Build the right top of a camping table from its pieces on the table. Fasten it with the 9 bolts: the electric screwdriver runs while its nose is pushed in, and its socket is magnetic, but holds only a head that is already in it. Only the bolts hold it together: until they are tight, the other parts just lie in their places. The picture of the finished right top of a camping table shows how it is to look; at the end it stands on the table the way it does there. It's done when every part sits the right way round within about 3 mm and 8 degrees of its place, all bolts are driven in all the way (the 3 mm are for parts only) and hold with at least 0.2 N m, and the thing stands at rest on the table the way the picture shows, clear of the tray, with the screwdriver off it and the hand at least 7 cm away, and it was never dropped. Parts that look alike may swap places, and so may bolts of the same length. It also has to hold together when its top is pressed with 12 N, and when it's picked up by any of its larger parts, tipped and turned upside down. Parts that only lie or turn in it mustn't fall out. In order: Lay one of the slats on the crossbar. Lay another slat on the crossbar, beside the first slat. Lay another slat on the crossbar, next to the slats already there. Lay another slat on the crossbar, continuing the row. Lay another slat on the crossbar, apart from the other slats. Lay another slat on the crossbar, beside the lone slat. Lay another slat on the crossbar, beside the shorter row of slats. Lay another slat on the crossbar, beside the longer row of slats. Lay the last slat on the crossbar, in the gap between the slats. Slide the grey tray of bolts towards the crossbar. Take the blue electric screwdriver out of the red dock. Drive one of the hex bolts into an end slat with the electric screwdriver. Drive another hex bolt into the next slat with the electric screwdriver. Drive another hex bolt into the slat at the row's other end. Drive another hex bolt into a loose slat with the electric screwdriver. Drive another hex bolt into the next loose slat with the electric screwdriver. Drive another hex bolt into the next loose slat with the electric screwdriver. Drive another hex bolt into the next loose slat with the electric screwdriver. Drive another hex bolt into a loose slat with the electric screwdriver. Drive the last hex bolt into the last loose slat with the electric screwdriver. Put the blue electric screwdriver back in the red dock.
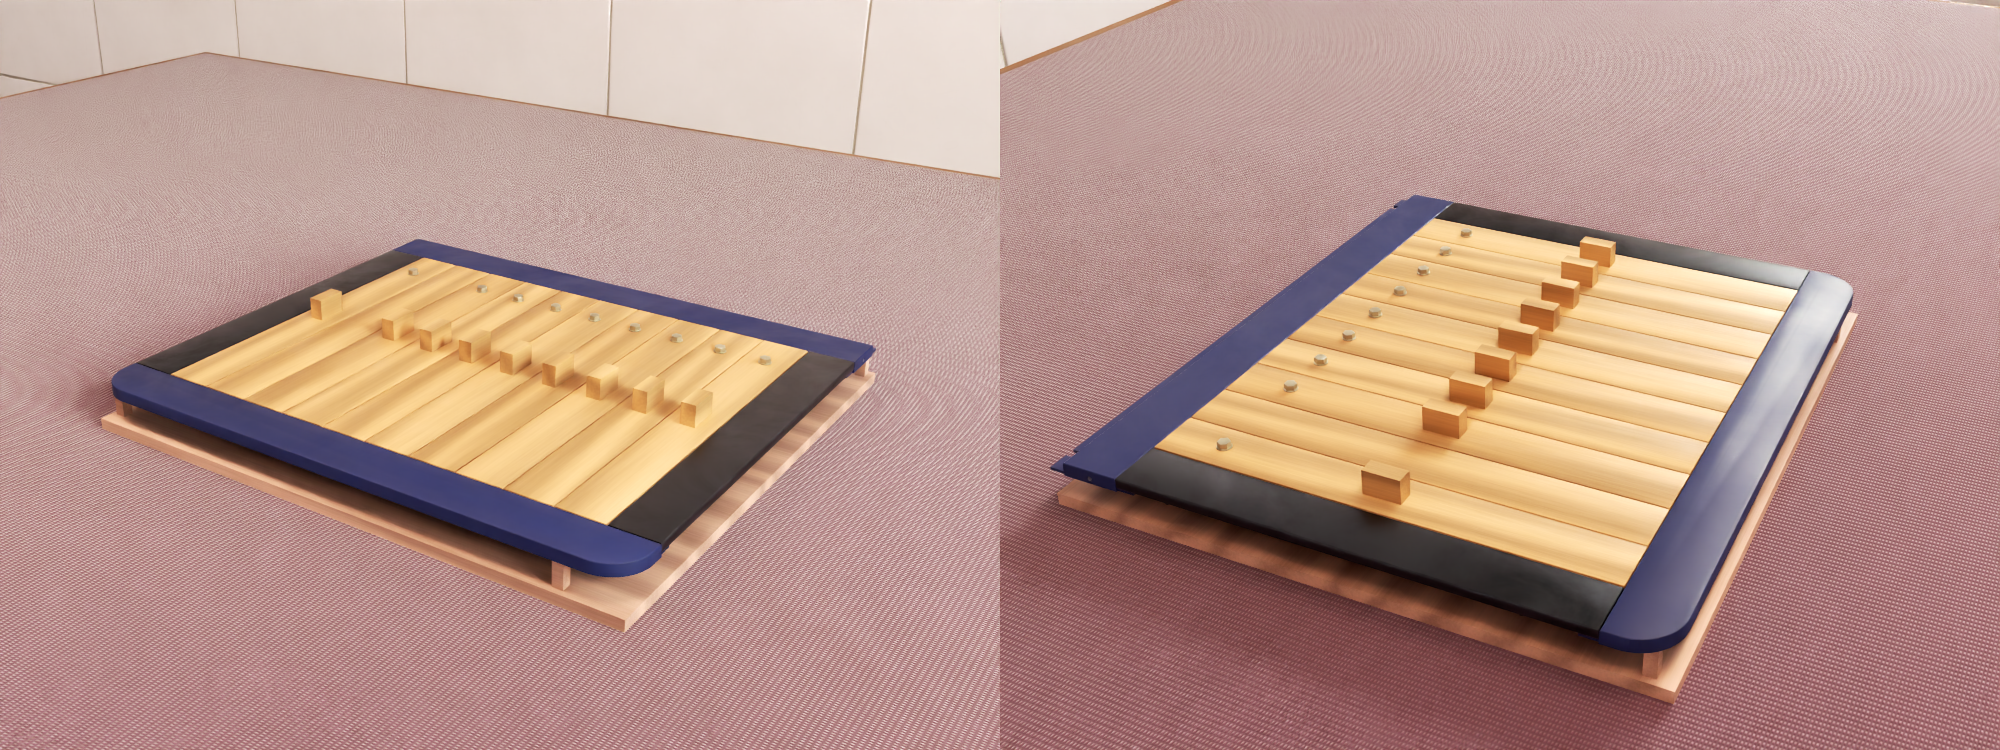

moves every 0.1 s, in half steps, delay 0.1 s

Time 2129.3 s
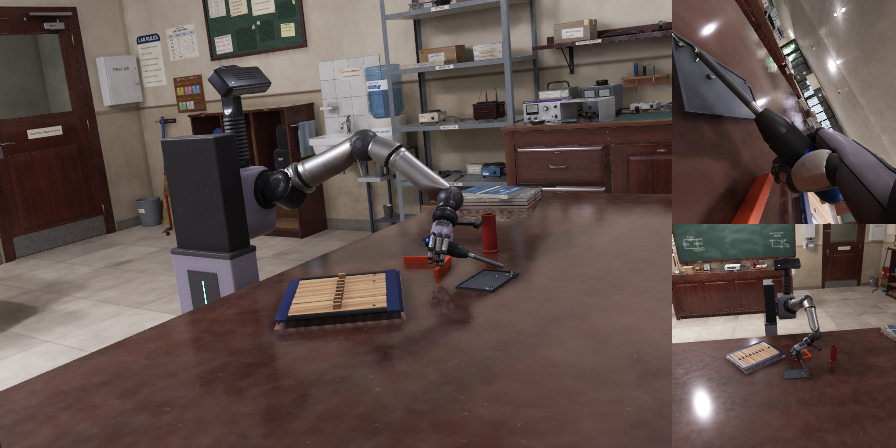C512 R555619686470591473481466408000t514540602i518548603m504536603r490547601e517549756

Rm500496497
Rm500500501
Rm500499500
Rm500497499
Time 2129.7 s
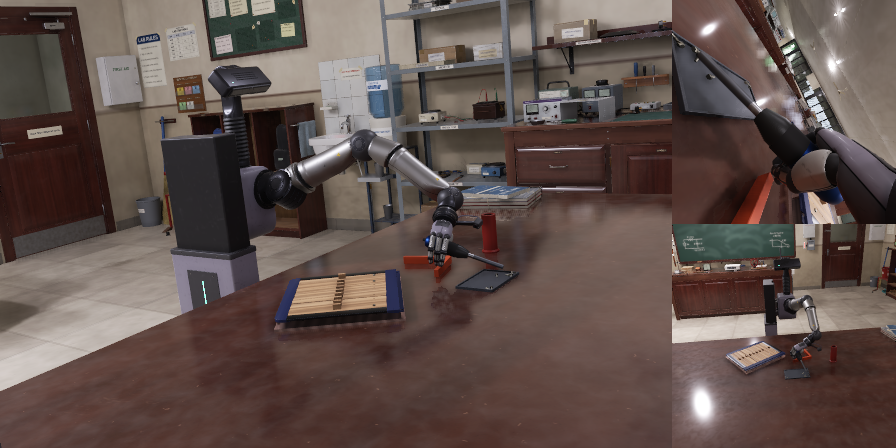C512 R555619686470591473481466408000t513541602i518548603m504535603r490547601e517549756

Rm500498499
Rm500499500
Rt499509497m500500501
Rm500501501
Rm501500500
Rm501499499
Rm501497498
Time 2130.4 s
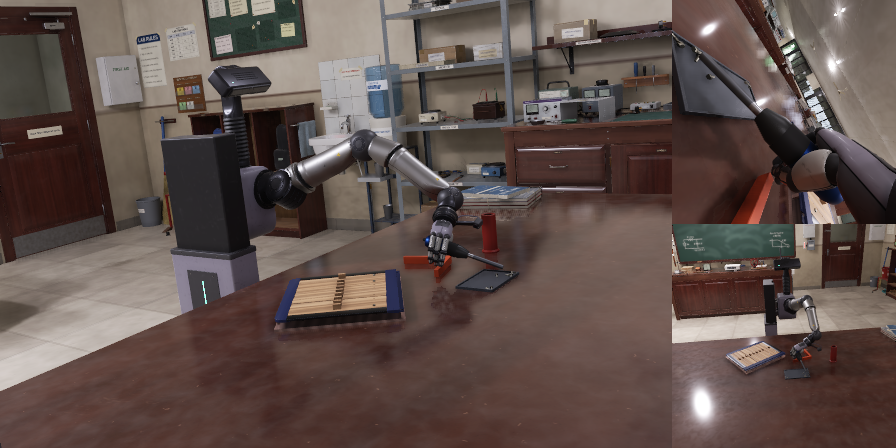C512 R555619686470591473481466408000t513541602i517548603m503536603r490547601e517549756

Rm500496497
Rm500495497
Rm500493495
Rt497510496
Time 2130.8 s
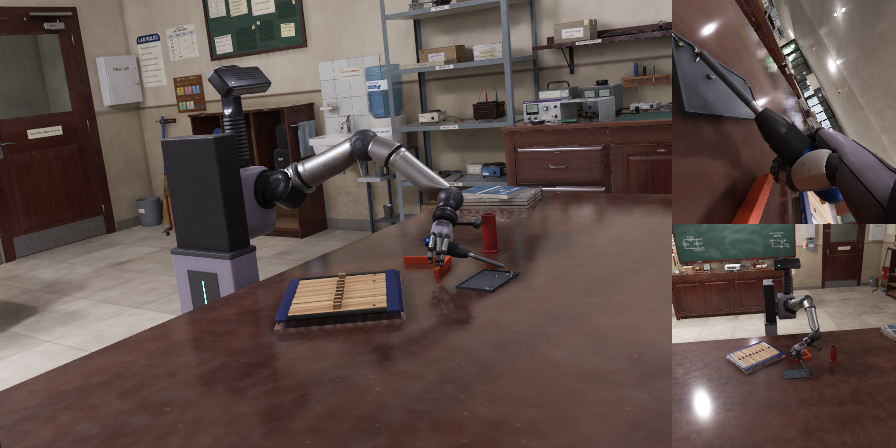C512 R555619686470591473481466408000t514540603i518548603m505536603r490547601e517549756

Rm500498499
Rt499510496m500501502
Rm500502502
hold
Rm500499500
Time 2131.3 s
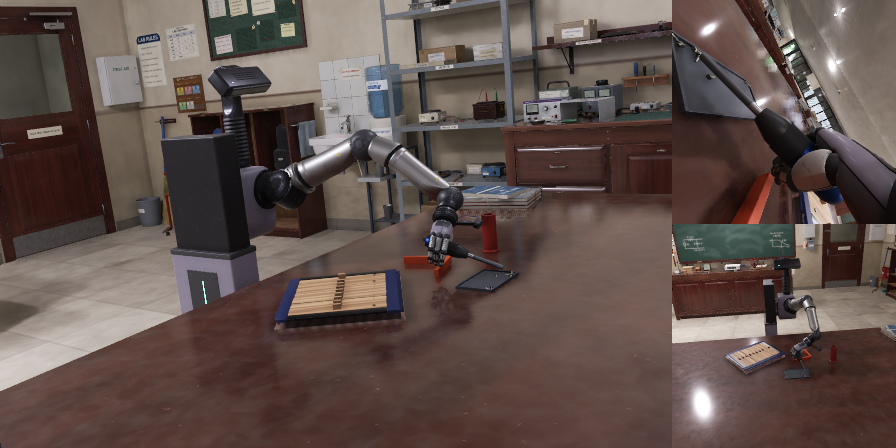C512 R555619686470591473481466408000t513540602i517548603m504535603r490547601e517549756

Rm500498499
hold
Rm500499500
Rm500500501
Rm500501501
hold
Rm500499499
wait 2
Rm500500501
Rm500501501
hold
Rm500499500
hold
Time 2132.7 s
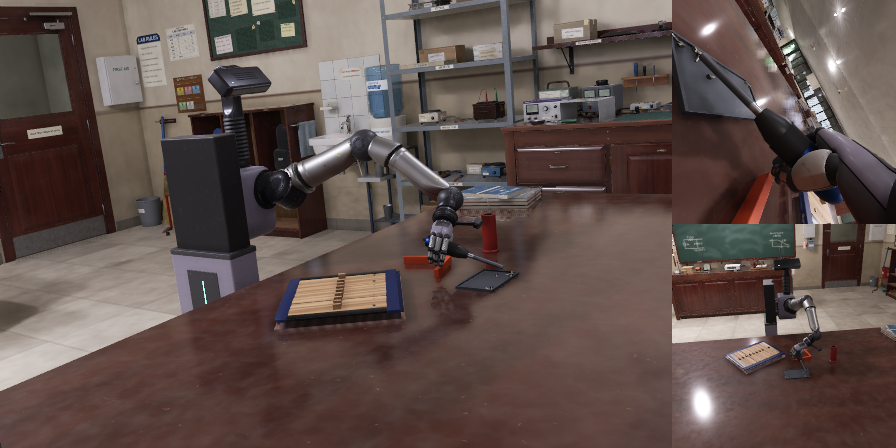C512 R555619686470591473481466408000t513541602i517548603m503536603r490547601e517549756

hold
Rm501500500
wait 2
Rm500497498
Rm500496498
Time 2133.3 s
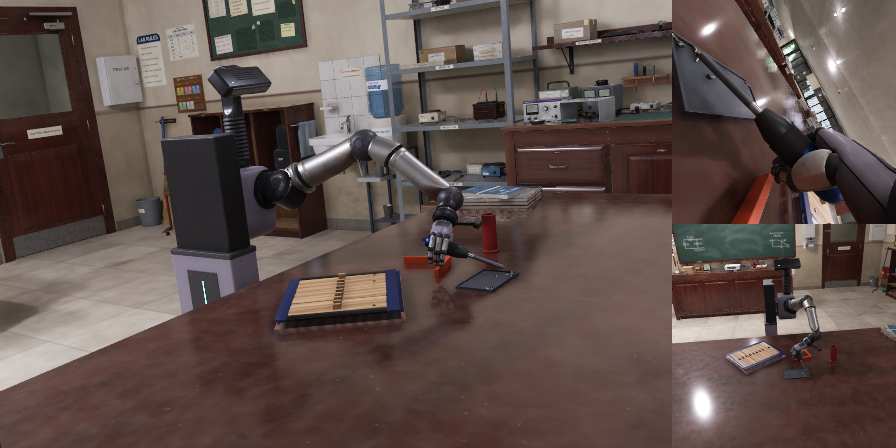C512 R555619686470591473481466408000t513540602i517548603m504536603r490547601e517549756

Rm500497498
Rm500500501
Rm500501501
hold
Rt499509496m501499500
hold
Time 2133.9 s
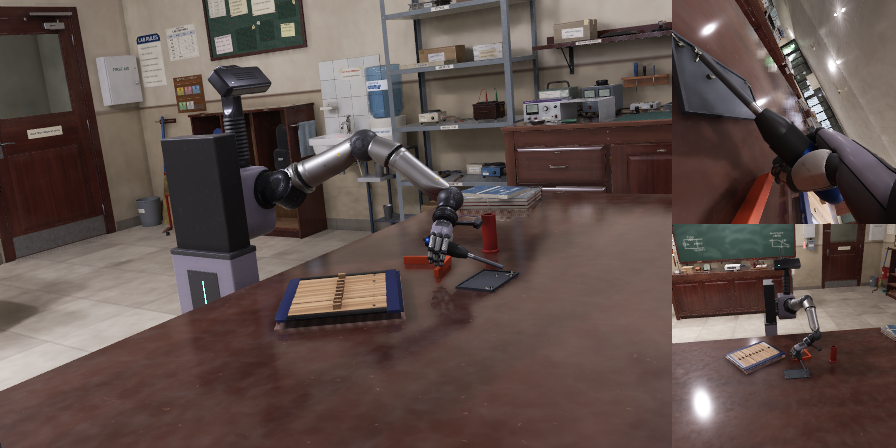C512 R555619686470591473481466408000t513541602i517548603m503536603r490547601e517549756

Rm500498499
Rm500496497
hold
Rm500499500
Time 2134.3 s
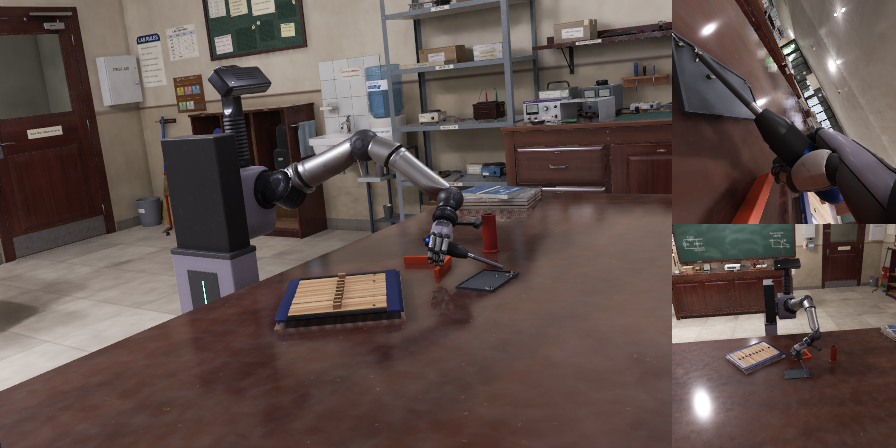C512 R555619686470591473481466408000t513541602i517548603m503536603r490547601e517549756

Rm500501501
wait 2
Rm501499499
hold
Rm500498499
Rm500496498
